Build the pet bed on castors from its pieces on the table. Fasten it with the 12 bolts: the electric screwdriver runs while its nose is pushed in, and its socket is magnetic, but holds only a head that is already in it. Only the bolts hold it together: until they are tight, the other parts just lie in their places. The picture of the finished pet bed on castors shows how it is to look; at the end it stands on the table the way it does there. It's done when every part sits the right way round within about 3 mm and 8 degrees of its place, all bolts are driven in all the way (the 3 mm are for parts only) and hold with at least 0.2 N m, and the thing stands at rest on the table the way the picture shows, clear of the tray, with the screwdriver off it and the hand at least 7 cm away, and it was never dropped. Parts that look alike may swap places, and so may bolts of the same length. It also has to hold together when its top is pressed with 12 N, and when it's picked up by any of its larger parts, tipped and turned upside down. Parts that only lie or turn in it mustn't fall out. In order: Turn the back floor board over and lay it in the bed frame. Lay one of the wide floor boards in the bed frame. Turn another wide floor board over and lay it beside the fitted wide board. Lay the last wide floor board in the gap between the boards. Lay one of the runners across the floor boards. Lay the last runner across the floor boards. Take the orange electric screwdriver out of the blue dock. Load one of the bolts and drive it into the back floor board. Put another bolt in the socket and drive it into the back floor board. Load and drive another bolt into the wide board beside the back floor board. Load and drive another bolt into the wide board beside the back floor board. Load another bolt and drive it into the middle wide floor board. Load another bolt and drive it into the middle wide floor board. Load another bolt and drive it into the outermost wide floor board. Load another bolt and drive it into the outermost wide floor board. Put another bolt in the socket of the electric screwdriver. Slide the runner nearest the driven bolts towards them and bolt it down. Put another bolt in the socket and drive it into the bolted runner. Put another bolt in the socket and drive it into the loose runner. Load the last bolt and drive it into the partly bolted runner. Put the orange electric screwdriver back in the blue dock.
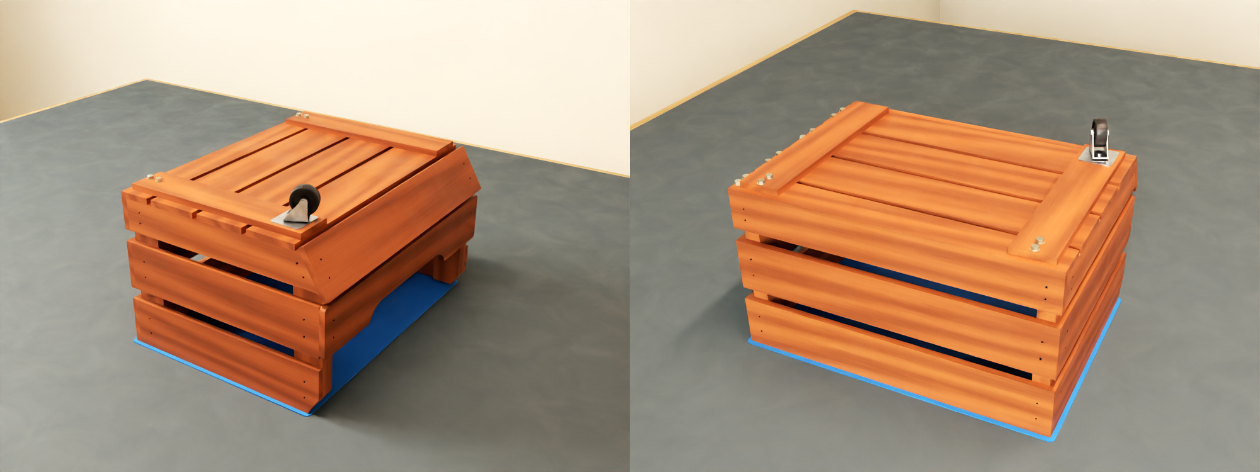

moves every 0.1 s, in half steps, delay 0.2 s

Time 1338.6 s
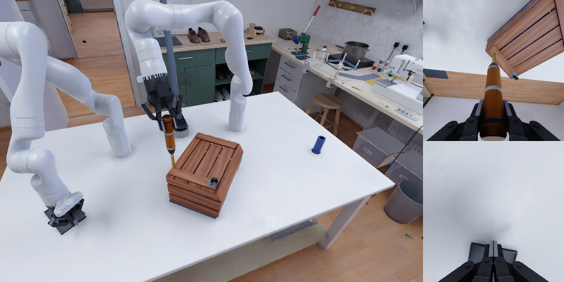C540 R376691361500600500453500411000e375544404 L467603394523588457589500547030e514541471

hold
hold
hold
hold
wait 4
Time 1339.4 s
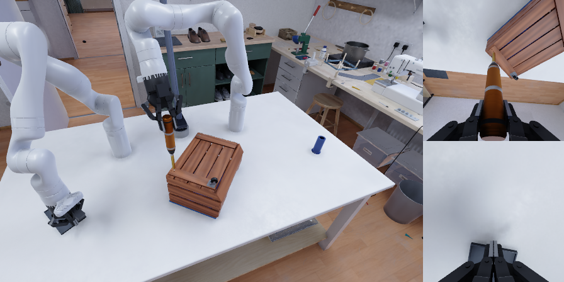C540 R376691361500600500453500411000e375544404 L467603394523588457589500547030e514541471

hold
hold
hold
hold
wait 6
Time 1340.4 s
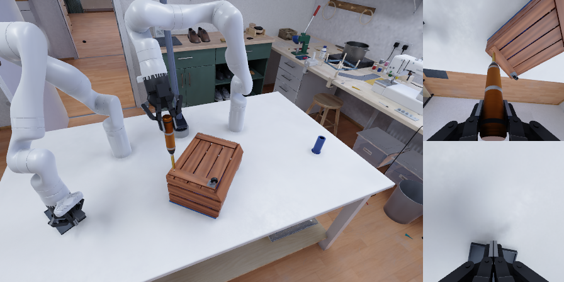C540 R376691361500600500453500411000e375544404 L467603394523588457589500547030e514541471

hold
hold
hold
hold
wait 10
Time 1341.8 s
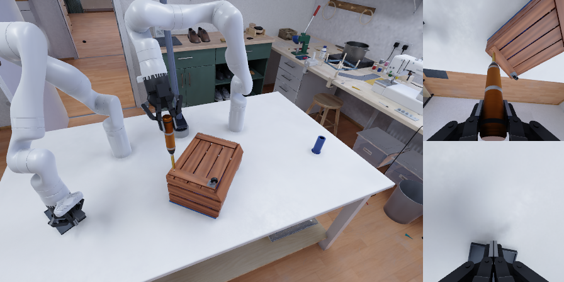C540 R376691361500600500453500411000e375544404 L467603394523588457589500547030e514541471

hold
hold
hold
hold
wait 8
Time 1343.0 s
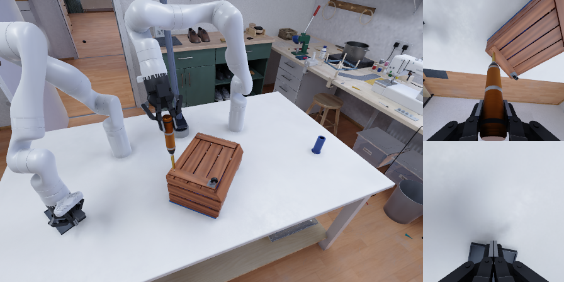C540 R376691361500600500453500411000e375544404 L467603394523588457589500547030e514541471

hold
hold
hold
hold
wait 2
